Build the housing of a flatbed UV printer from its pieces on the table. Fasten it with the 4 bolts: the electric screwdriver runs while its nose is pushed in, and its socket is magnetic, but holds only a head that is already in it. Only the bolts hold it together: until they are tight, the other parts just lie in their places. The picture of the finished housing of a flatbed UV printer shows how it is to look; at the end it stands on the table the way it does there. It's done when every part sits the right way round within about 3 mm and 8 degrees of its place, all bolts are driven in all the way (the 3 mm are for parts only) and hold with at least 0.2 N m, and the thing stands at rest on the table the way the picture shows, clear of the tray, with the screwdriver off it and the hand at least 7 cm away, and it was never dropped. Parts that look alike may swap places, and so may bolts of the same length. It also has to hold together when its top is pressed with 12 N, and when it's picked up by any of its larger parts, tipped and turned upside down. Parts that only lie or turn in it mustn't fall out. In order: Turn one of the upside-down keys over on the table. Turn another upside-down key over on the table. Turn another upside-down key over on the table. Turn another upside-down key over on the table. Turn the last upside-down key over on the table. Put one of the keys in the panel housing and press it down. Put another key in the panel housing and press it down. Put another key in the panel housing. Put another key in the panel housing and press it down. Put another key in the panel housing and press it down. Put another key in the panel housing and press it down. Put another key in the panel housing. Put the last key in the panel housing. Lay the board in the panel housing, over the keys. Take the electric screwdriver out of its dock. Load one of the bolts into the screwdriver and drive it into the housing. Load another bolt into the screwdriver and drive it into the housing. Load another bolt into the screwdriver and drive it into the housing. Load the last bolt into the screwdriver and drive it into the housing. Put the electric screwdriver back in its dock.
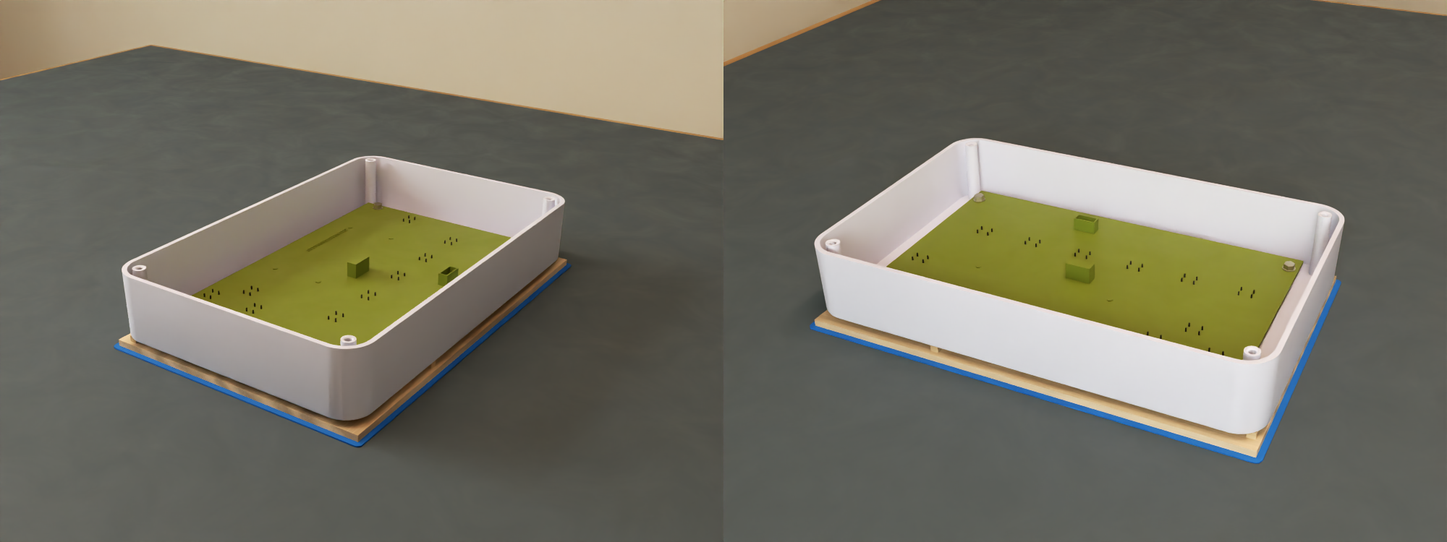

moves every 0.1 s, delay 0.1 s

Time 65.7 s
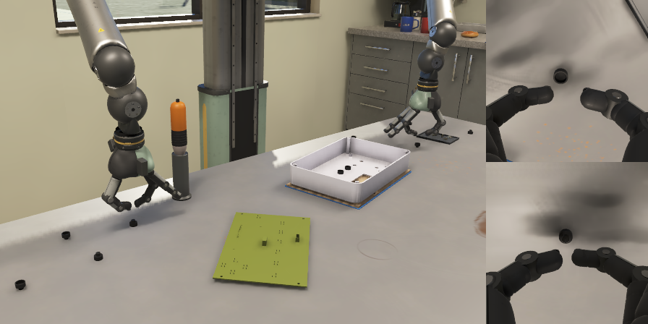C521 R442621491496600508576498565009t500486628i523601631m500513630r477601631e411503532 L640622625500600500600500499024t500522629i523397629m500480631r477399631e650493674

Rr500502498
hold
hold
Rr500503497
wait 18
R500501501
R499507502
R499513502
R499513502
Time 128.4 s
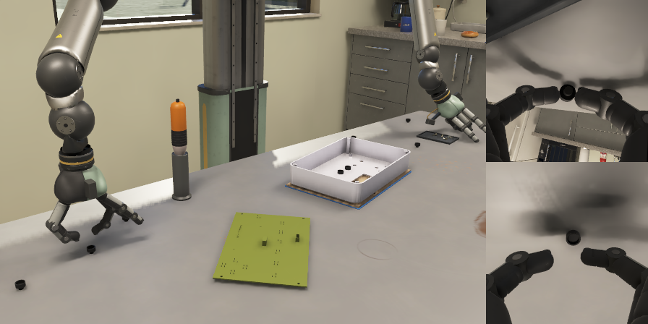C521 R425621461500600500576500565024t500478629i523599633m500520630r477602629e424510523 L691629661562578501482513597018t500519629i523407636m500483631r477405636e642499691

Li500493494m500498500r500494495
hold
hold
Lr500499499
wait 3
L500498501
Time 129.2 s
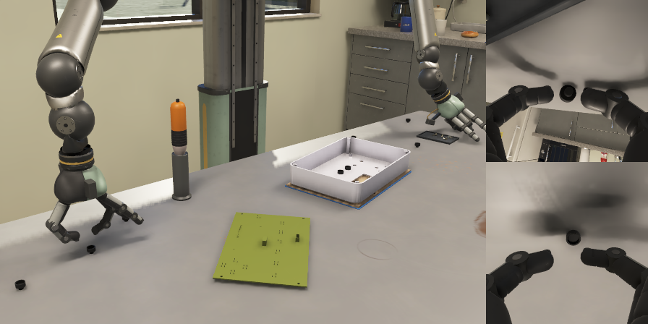C521 R425621461500600500576500565024t500478629i523599633m500520630r477602629e424510523 L691629661562578501482513598024t500522629i523398629m500480631r477397629e642499691

L500492502500500501500
L501487502500500503500
L502489502500500508500
L502494502500501513500
L503496504500501515500
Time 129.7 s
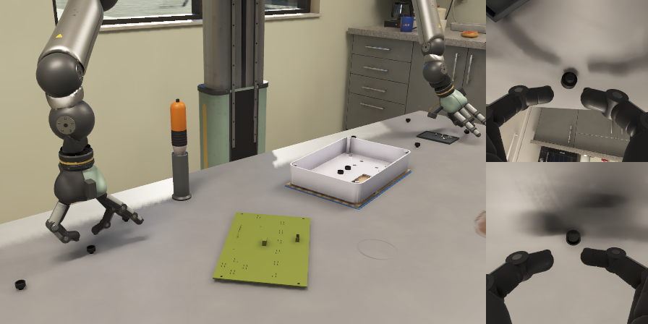C521 R425621461500600500576500565024t500478629i523599633m500520630r477602629e424510523 L691625661555583501482511598024t500522629i523398629m500480631r477397629e642495693

L503496504500501517500
L504495504500501518500
L504495504500501518500
L503496503500501517500
L503496503500501517500
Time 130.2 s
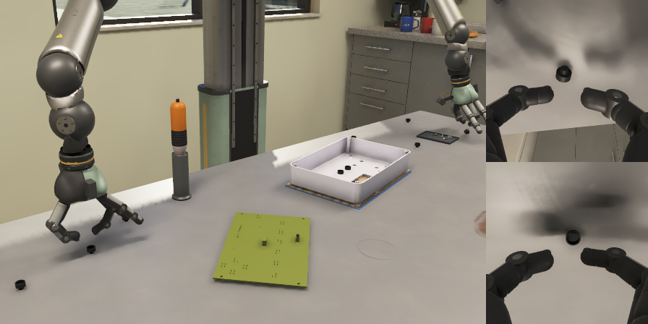C521 R426621461500600500576500565024t500478629i523599633m500520630r477602629e424510523 L693623663524597500482504598024t500522629i523398629m500480631r477397629e644491692

L503496503500501516500
L503496503500500514500
L502498503500500511500
L501498502500500507500
hold
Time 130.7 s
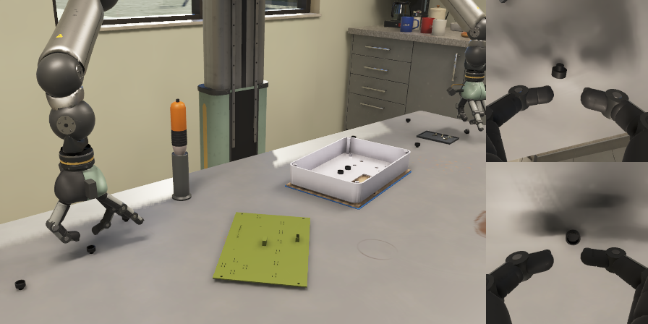C521 R426621461500600500576500565024t500478629i523599633m500520630r477602629e424510523 L694622664502600500482500598024t500522629i523398629m500480631r477397629e646494686

hold
hold
hold
hold
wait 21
L501502503
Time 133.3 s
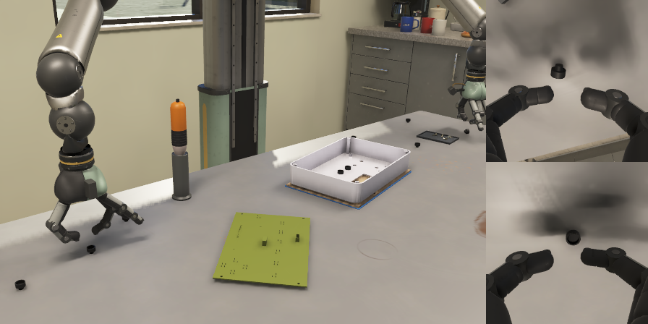C521 R426621461500600500576500565024t500478629i523599633m500520630r477602629e424510523 L694622664500600500482500598024t500522629i523398629m500480631r477397629e646494685

L504508506
L506513508
L504515506
L499511503
L495505501
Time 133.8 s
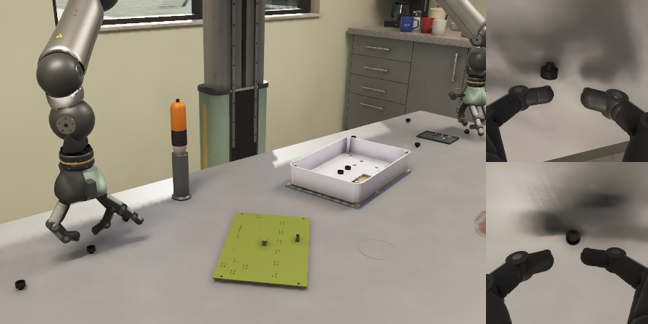C521 R426621461500600500576500565024t500478629i523599633m500520630r477602629e424510523 L696628666500600500482500598024t500522629i523398629m500480631r477397629e646499681

L492501500
L491499500
L491498500
L491499499
L492499499
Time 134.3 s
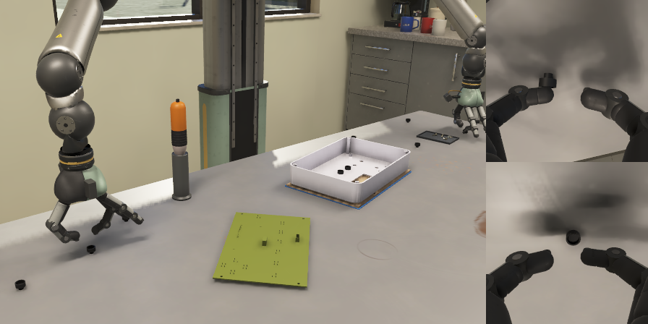C521 R425621461500600500576500565024t500478629i523599633m500520630r477602629e424510523 L692628666500600500482500598024t500522629i523398629m500480631r477397629e645498683

L493497500
L494494499
L497491497
L499488495
L500487493
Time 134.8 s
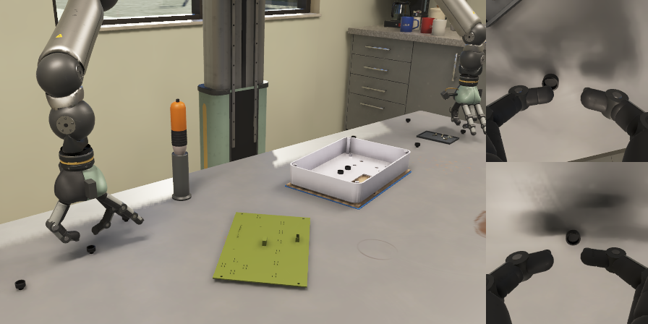C521 R425621461500600500576500565024t500478629i523599633m500520630r477602629e424510523 L689625665500600500482500598024t500522629i523398629m500480631r477397629e645494687

L500489494
hold
L500498500
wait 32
Lt500501501m500499501
Lt500510510m500490509
Lt500528518m500471517
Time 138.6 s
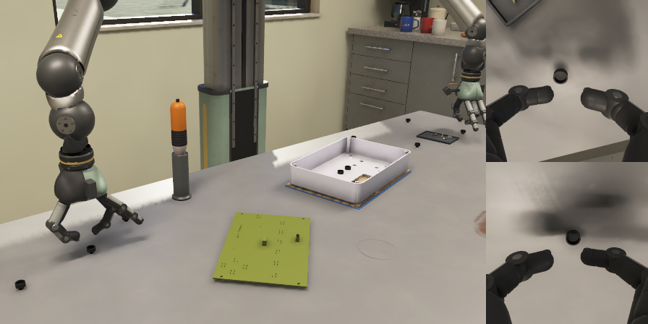C521 R425621461500600500576500565024t500478629i523599633m500520630r477602629e424510523 L689622663500600500482500598025t500523630i523398629m500479631r477397629e645493687

Lt500542516m500456515
Lt500543507m500461507
Lm500474500
Lt500516497m500487498
hold
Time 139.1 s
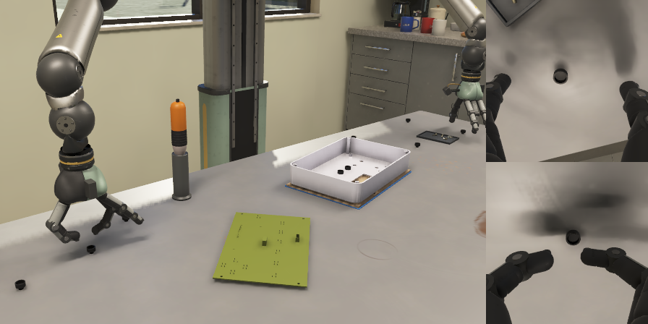C521 R425621461500600500576500565024t500478629i523599633m500520630r477602629e424510523 L689622663500600500482500598125t500572646i523398629m500429648r477397629e645493687

hold
hold
hold
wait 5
L499498501
L499489501
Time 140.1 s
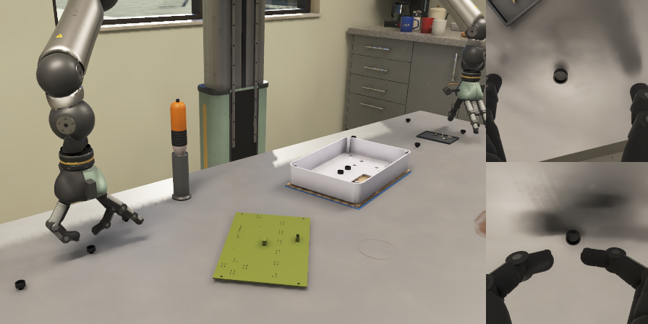C521 R425621461500600500576500565024t500478629i523599633m500520630r477602629e424510523 L689622663500600500482500598126t500576645i523398629m500426647r477397629e645493687

L500480501t500498500m500502500
L500480501500501500500t500497501m500504501
L499484500500502501500t500491503i500504503m500514504r500504503
L500491500t500481505i500506505m500530505r500506505
L500497500499502500500t500479505i500506505m500533504r500506505
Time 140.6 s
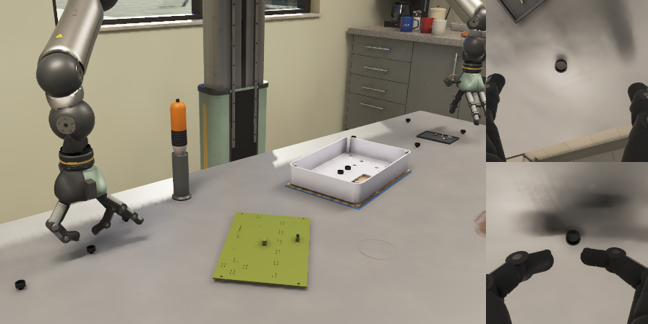C521 R425621461500600500576500565024t500478629i523599633m500520630r477602629e424510523 L689613663500600500484500599118t500571647i523400631m500435649r477400631e645488692

L500500500499502500500t500474503i500506505m500538499r500506505
L499500501500502500500t500480500i500506505m500526497r500506505
L499499500500502500500t500480497i500507505m500524491r500507505
L499499500500502500500t500499495i500492493m500484496r500492493
L500500500500502500500t500505495i500490492m500475498r500491493
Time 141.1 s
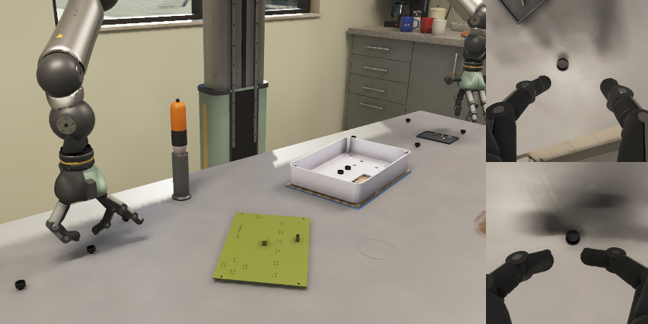C521 R426621461500600500576500565024t500478629i523599633m500520630r477602629e424510523 L689613662500600499487500599041t500540649i523408638m500481647r477408638e645488692

L500500500500502500500t500500496i500490492m500483500r500490492
L500499500499502500500t500500498m500493500
L499499500499502500500t500501499m500497500
L499500501500502500500
L500500501500502500500t500498500m500502500
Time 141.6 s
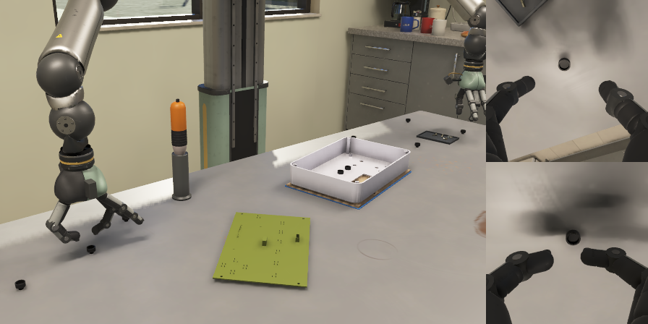C521 R426621461500600500576500565024t500478629i523599633m500520630r477602629e424510523 L689613662500600499491501600066t500543645i523398629m500459647r477398630e645488692

L500500500500502500500t500496500i500501501m500506500
L500500500500502500500t500489499i500505504m500516498r500502502
L500500500500502500500t500480496i500506505m500528493r500505504
L499500500499502500500t500476495i500506505m500532491r500508506
L499500500499502500500t500473493i500506505m500532488r500507505
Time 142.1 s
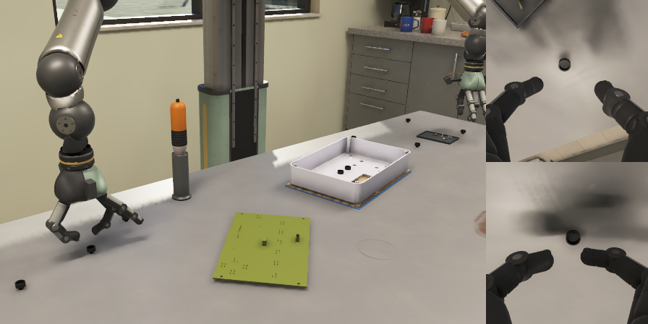C521 R425621461500600500576500565024t500478629i523599633m500520630r477602629e424510523 L689614662500600499494501600043t500534644i523401632m500473645r477400632e645488691

L499500501500502500500t500482496i500506505m500517495r500506505
L500500500500502500500t500507504i500493494m500481508r500492494
L500500500500502500500t500511505i500492494m500478510
L500504500i500496496r500494495e502500495
L499508500500501499500t500505502i500496496m500493502r500497497
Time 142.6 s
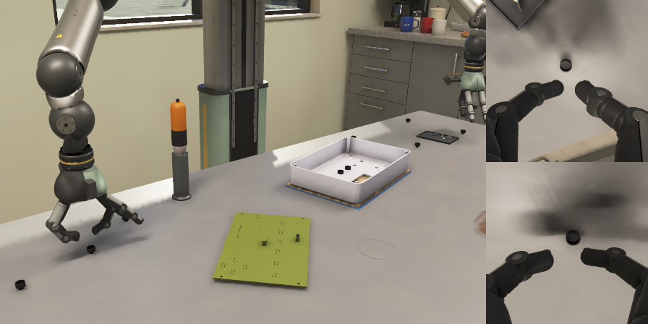C521 R426621461500600500576500565024t500478629i523599633m500520630r477602629e423510523 L689614662499600499499501600023t500521644i523400632m500481645r477400631e645488690

L500512499r500498498
L499514501
L499510501r500497497
hold
hold
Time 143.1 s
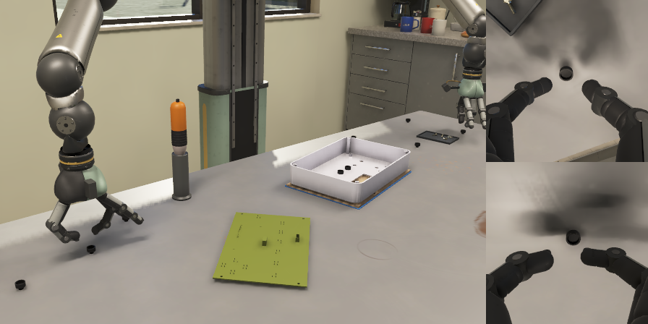C521 R426621461500600500576500565024t500478629i523599633m500520630r477602629e423510523 L689620661500600499499501600030t500525645i523398629m500477646r477400631e646491688

Lr500496497
hold
Lr500498498
hold
hold
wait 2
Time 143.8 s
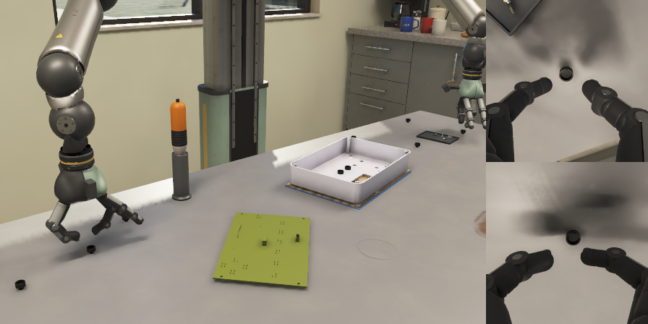C521 R425621461500600500576500565024t500478629i523599633m500520630r477602629e423510523 L689620661500600499499501600030t500525645i523398629m500477646r477398629e646491688

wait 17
L500502500
L500507500
L499511501t500498500m500502500
L499512501t500497499i500502502m500504499r500502502
L500509500t500496499i500504503m500505499r500505505
L499507500i500505504r500506505
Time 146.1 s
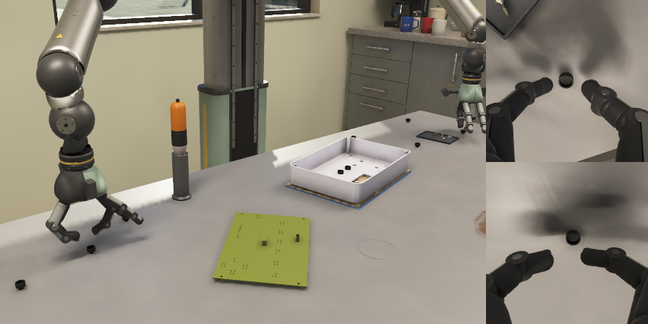C521 R425621461500600500576500565024t500478629i523599633m500520630r477602629e423510523 L689624661500600499499501600027t500524645i523398629m500479646r477398629e646494685

L499504501t500497500i500506504r500504503
Li500504503m500502500r500501501
Lt500498500i500503503m500502500r500499499
Lt500498500i500502502m500502500
Lt500498500i500504503m500502500
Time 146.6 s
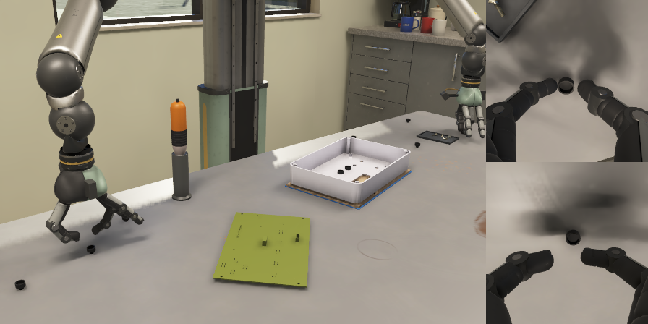C521 R425621461500600500576500565024t500478629i523599633m500520630r477602629e423510523 L689626661500600499499501600019t500520644i523405635m500483645r477405636e646496684

Lt500498500i500504503m500502500r500502501
Lt500498500m500502500r500503502
Lt500498500m500502500r500504502
Lr500503502
Lt500498500m500503500
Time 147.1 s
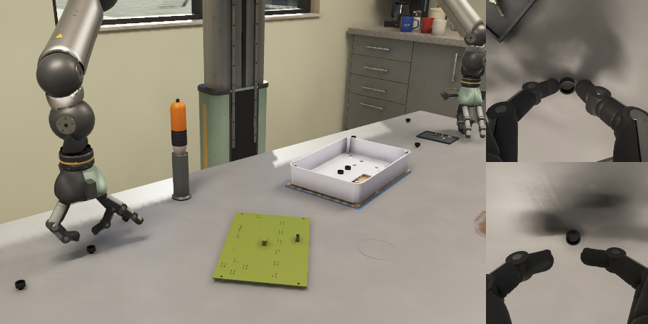C521 R425621461500600500576500565024t500478629i523599633m500520630r477602629e423510523 L689626661500600499499501600015t500518644i523409638m500485646r477407637e646496684

Lm500503499
Lt500498499
Lt500497499m500504499
Lm500503499
hold
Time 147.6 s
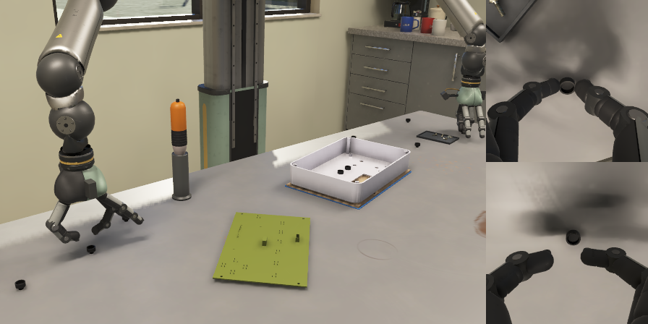C521 R425621461500600500576500565024t500478629i523599633m500520630r477602629e423510523 L689626661500600499499501600014t500517644i523409638m500485646r477409638e646496684

hold
hold
L499495500
L499486500
L495479496
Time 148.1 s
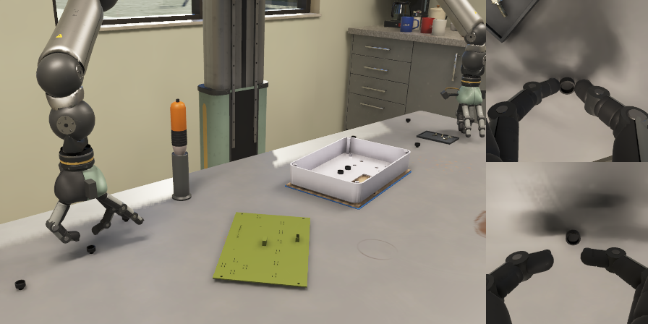C521 R426621461500600500576500565024t500478629i523599633m500520630r477602629e423510523 L689624661500600499499501600014t500517644i523409638m500485646r477409638e646494686

L485478485500502500500
L475482474500503501500
L468487466500504501500
L466492463500504500500
L465494463500504500500
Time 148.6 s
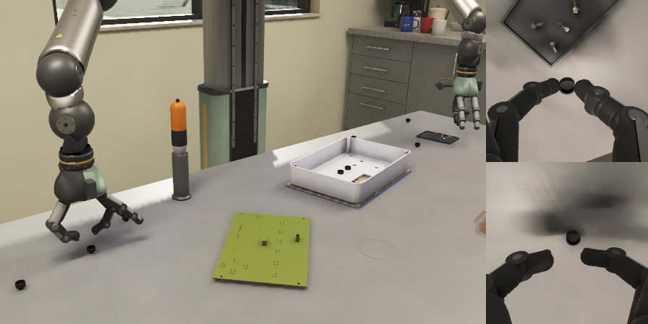C521 R425621461500600500576500565024t500478629i523599633m500520630r477602629e423510523 L678616649500600499504501600014t500517644i523409638m500485646r477409638e645489690

L465494463500504500500e504501489
L465494463500504500500
L466495463500504501500
L465495464500504501500m500504499
L465494464500504500500
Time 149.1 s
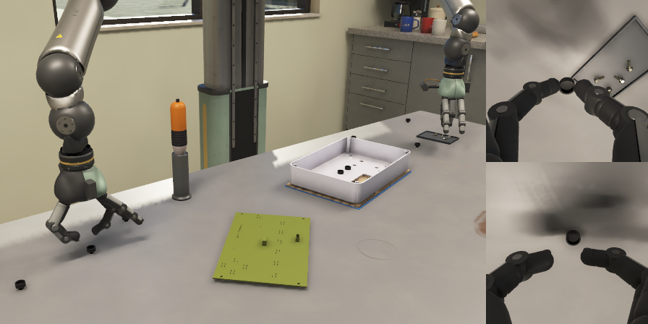C521 R426622461500600500576500565024t500478629i523599633m500520630r477602629e424510523 L657612626500600499512501599013t500517644i523409638m500485646r477409638e648491683

L465495464500504500500
L466495463500504500500
L465494463500504500500e505510468
L466494464500504500500
L466494464500504500500
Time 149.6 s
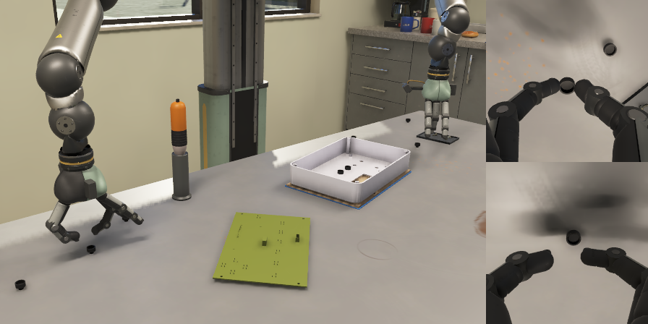C521 R425622461500600500576500565024t500478629i523599633m500520630r477602629e424510523 L638609606500600499520501598013t500517644i523409638m500486646r477409638e650497668

L465494464500503500500
R500499502 L466495464500504500500
L466495464501504500500e496510455
L467495464501504500500
L467494463500504500500
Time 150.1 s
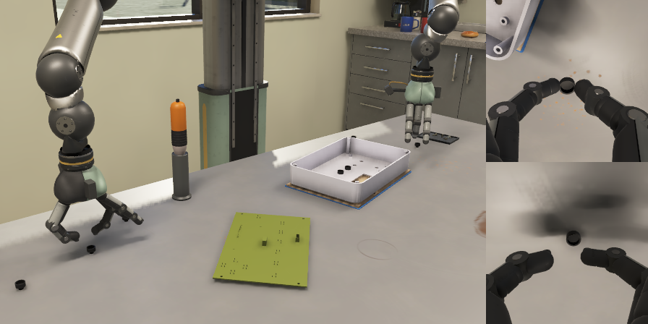C521 R425622461500600500576500565024t500478629i523599633m500520630r477602629e424510523 L619607585500600500527500596013t500517644i523409638m500486646r477409638e648503645

L466493464500504500500
L467494466500504500500t500498500
L469495468500503500500e486503457
L476500475500503500500e488496463
L487508487t500497499e492496477
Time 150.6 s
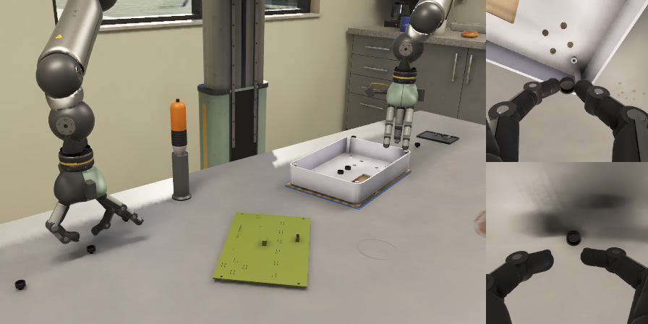C521 R425622461500600500576500565024t500478629i523599633m500520630r477602629e423510523 L602605567500600500533500594013t500517645i523409638m500486646r477409638e641506623

L496510496
L500506501
L500501502
hold
hold
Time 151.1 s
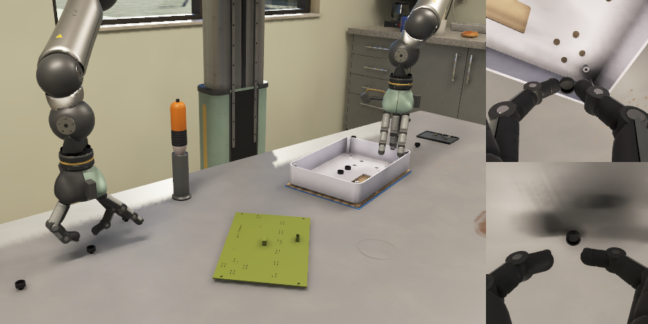C521 R425622461500600500576500565024t500478629i523599633m500520630r477602629e423510523 L600608566500600500534500594013t500517645i523409638m500486646r477409638e639506621

hold
hold
hold
L500501501
L500507501
L500515500
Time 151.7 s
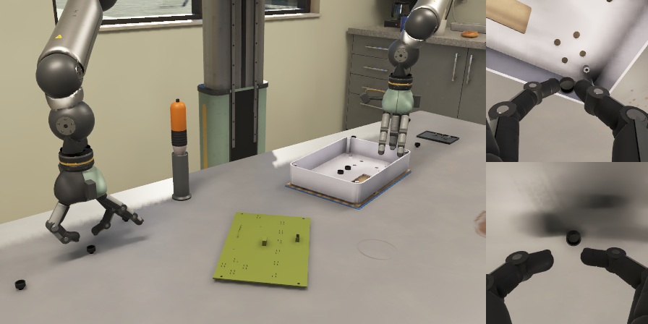C521 R425622461500600500576500565024t500478629i523599633m500520630r477602629e423510523 L600608566500600500534500594013t500517645i523409638m500486646r477409638e639507620

L500520500
L499520500
L500517500
L500512500
L500507502
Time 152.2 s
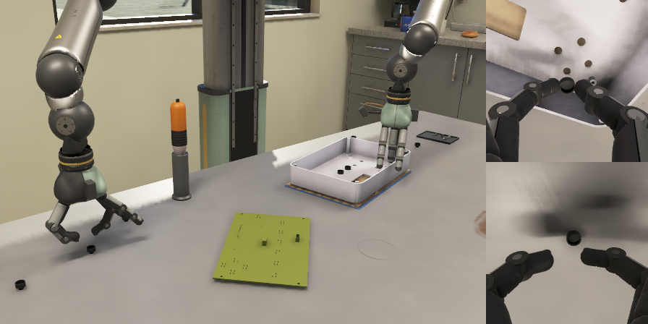C521 R425622461500600500576500565024t500478629i523599633m500520630r477602629e423510523 L600617565500600500534500594013t500517645i523409638m500486646r477409638e636511620

hold
hold
hold
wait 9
L500500501
L500504501
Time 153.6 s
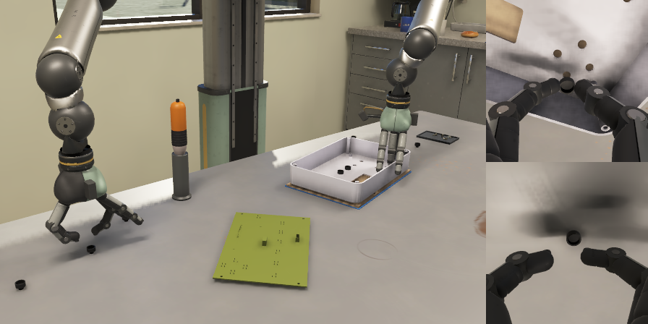C521 R425622461500600500576500565024t500478629i523599633m500520630r477602629e423510523 L600619565500600500534500594013t500517645i523409638m500486646r477409638e636512620

L500507502
L500507502
L500506501m500503499
Lt500499500m500501500
Lt500501500m500499500
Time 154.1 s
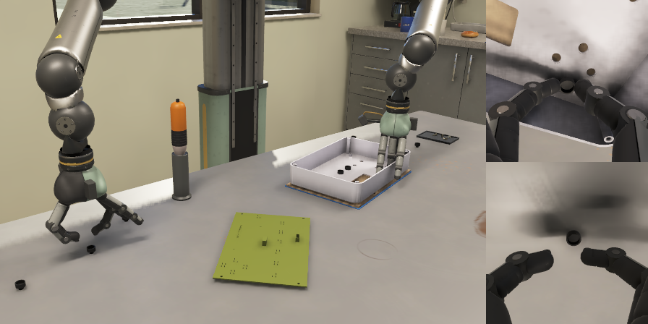C521 R425622461500600500576500565024t500478629i523599633m500520630r477602629e423510523 L600623565500600500534500594013t500517645i523409638m500486646r477409638e635513620

hold
Lt500501500m500499500
Lt500502500m500499500
Lm500498500
Li500497498r500497498
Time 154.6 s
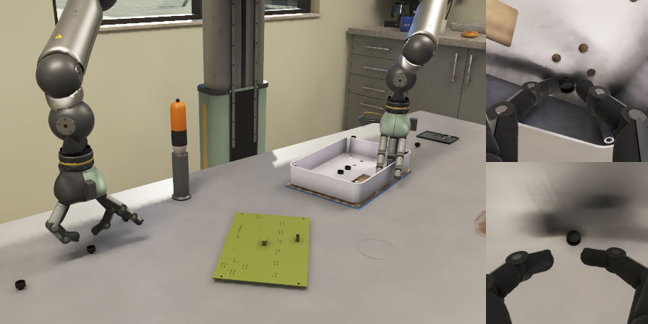C521 R425622461500600500576500565024t500478629i523599633m500520630r477602629e423510523 L600623565500600500534500594017t500519645i523409638m500484646r477409638e635514620

Lt500501500i500493495r500493495
L500497501t500501500i500491493m500499500r500491493
L500495502i500493494m500499500r500492494
L500492501i500495496r500495496
L500490501i500497497r500497497
